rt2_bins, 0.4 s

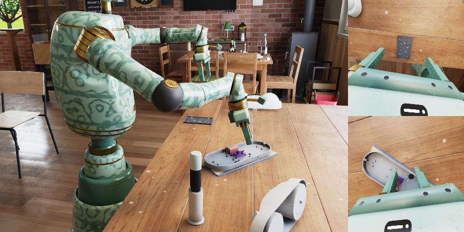R 588 -241 114, 31 -6 -95, -23 -97 -1, 45. L 488 249 248, 15 0 -99, -37 -93 -5, 110. Base. Camera 303 -1230 542, 1 95 -32, 100 -2 -2

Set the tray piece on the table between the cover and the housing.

0 135 108 135 122 120 185 60 128 128 128 128 128 128 0 128 128 128
